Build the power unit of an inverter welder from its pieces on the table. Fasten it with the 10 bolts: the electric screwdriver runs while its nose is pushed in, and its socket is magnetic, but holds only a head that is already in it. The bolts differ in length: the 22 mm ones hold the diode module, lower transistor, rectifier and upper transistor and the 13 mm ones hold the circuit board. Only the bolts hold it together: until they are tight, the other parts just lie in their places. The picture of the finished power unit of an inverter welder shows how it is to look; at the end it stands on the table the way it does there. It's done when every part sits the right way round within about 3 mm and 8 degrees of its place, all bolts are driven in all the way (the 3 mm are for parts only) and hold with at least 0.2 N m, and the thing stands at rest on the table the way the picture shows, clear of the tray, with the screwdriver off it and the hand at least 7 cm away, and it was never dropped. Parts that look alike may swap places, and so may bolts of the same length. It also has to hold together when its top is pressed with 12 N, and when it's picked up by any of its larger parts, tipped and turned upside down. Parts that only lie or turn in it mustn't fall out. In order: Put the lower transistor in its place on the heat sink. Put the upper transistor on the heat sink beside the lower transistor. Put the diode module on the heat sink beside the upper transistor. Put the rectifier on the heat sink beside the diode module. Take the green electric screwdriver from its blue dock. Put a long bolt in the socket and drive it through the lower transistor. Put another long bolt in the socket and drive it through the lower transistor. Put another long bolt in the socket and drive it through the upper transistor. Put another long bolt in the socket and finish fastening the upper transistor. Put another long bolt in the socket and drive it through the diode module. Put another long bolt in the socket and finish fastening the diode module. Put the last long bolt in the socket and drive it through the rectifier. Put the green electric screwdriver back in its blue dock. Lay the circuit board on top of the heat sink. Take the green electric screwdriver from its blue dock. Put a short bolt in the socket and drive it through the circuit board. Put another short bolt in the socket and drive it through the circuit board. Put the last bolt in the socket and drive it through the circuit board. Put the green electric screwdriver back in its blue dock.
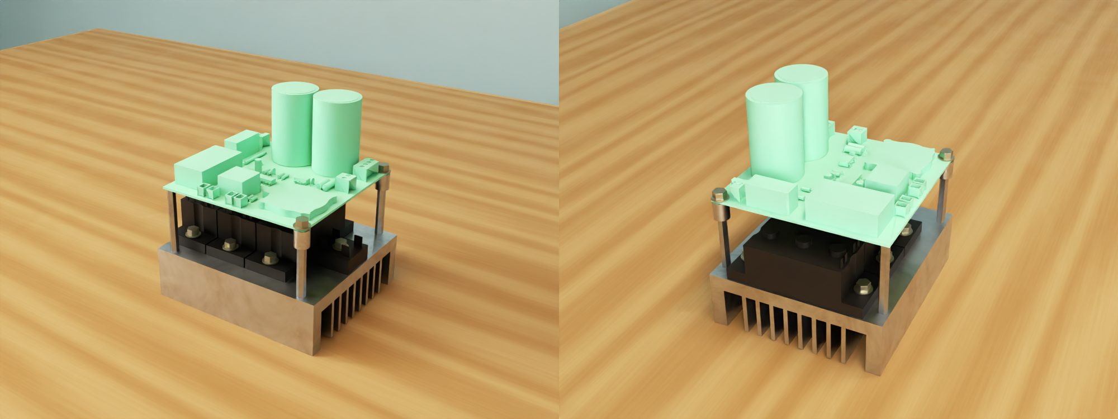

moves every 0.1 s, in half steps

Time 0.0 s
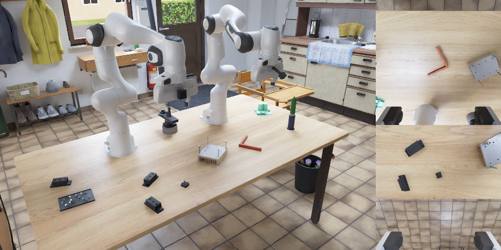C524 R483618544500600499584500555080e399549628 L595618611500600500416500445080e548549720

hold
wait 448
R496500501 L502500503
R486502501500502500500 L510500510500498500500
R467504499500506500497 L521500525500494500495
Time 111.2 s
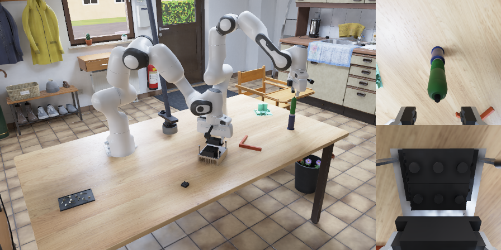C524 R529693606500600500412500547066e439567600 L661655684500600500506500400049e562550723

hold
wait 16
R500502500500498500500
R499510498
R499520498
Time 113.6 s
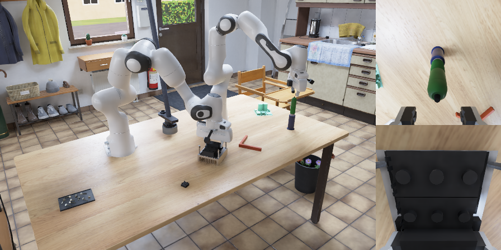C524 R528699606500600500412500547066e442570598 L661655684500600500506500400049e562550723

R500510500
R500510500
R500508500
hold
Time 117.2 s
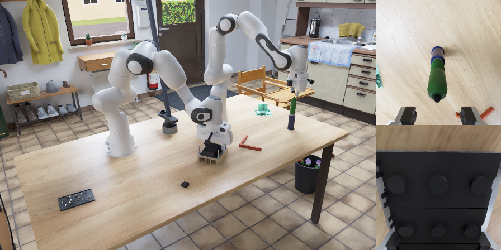C524 R528702606499600500411500546075e444572597 L661655684500600500506500400049e562550723

hold
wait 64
R500496500
R500486500
R500472500500502500503
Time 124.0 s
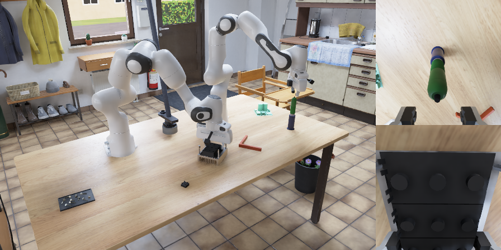C524 R528701606500600500411500546075e443571597 L661655684500600500506500400049e562550723

R502454499501504502500
R500442490504510505492
R493434468507528512500
R487436445510544520489
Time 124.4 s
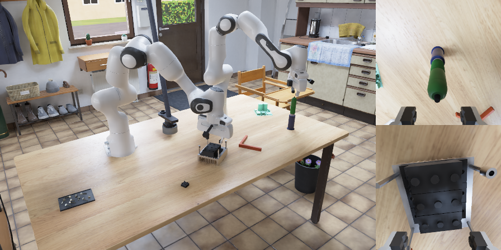C524 R528689602495600502417495555068e437566599 L661655684500600500506500400049e562550723

R482446421512552526500
R475462406511556529496
R474476397509558533500
R475488396505556534496
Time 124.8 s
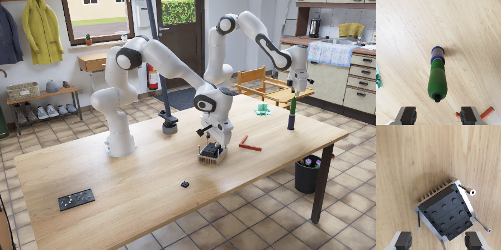C524 R523680581477596517454474585055e435566595 L661655684500600500506500400049e562550723

R474500395503554535500
R473508396500552537497
R470516395499550538500
R469524398497548540496
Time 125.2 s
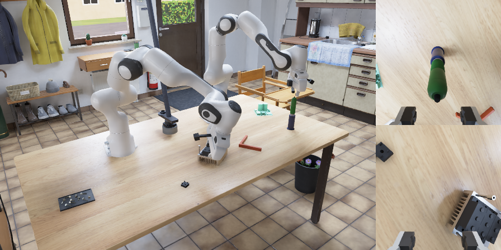C524 R517682558461587530498467594048e440576585 L661655684500600500506500400049e561550723

R465536399494546542500
R460546405492544543500
R457552412491542544500
R452558421487540547500
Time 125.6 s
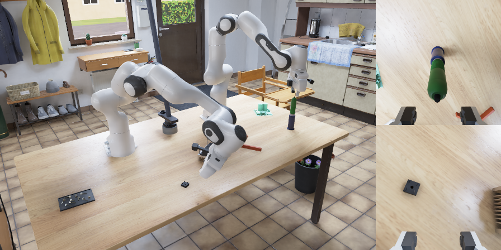C524 R508691538448575541539478589048e447593576 L661655684500600500506500400049e561550723

R446566438487536547500
R446568458488532544503
R450558487491522532500
R460542510494510519500
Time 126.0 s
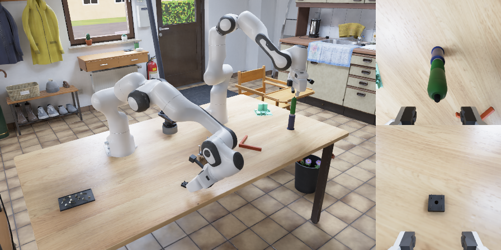C524 R497704532439563548561498580051e452610571 L661655684500600500506500400049e562550723

R474526515496502508496
R484518512
hold
hold
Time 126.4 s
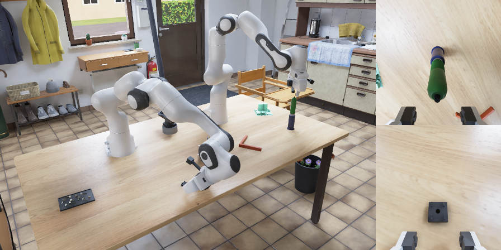C524 R494707534438562547561501579047e451609571 L661655684500600500506500400049e562550723

R500500500
hold
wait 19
R494504505
R486510511e488490494
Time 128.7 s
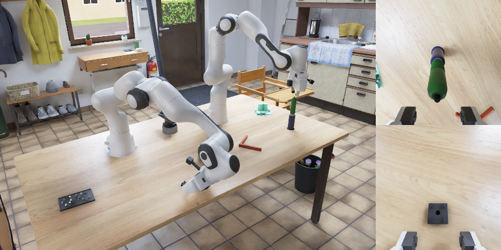C524 R493708534438562547561501580047e451608571 L661655684500600500506500400049e562550723

R479514515503500500500
R478518517
R482516513
R486510508 L500500500
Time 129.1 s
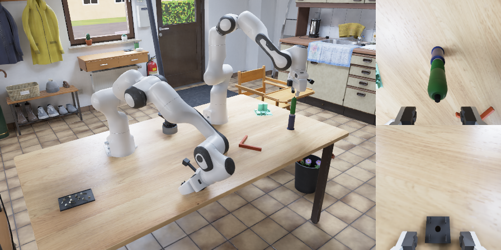C524 R489711537437561548561500580047e449606570 L661655684500600500506500400049e562550723

R492504503
R495504504
hold
hold
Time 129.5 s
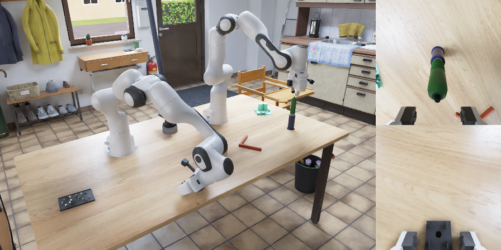C524 R488712538437561548561500580047e448605570 L661655684500600500506500400049e562550723

R502500499500500500460
R500500500500500500460
R500500500500500500460
R500500500500500500460
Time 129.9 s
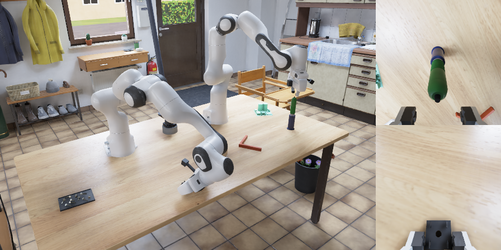C524 R488712538437562548561500580028e448605570 L661655684500600500506500400049e562550723

R500500500500500500470
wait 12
R500496500
R500484500
R501468502499498498500
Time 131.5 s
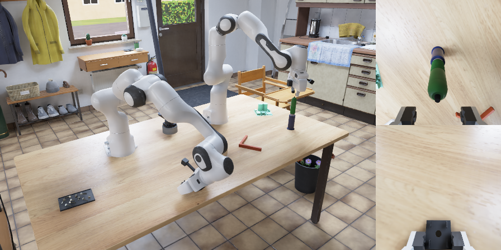C524 R488711538437561548561500580028e448604570 L661655684500600500506500400049e562550723

R502450503498494497500
R510436513497484492500
R522426533498470487500
R534424557497458482500
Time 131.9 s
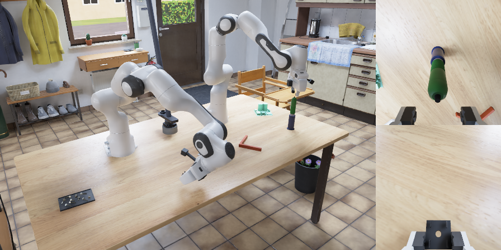C524 R489700540436565542553498584028e446592575 L661655684500600500506500400049e562550723

R545432571495452484500
R551444579495450486500
R549458586496448488500
R548468589496448488500
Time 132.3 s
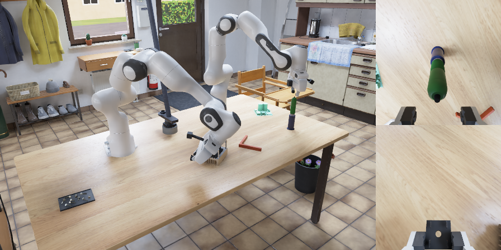C524 R499686556434573515519497598028e445577589 L661655684500600500506500400049e562550723

R551474589496448491500
R552478591495448496500
R551482592494448499500
R552488593494446499500
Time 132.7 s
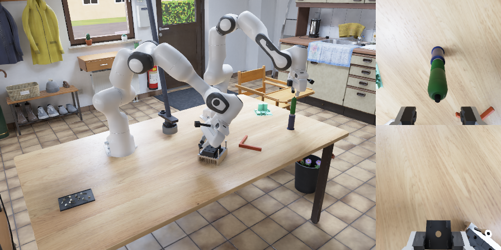C524 R510681576437577487479500598028e446572600 L661655684500600500506500400049e562550723

R553494592494446502500
R555498591492446506500
R554504590490444510500
R556510588490444513500
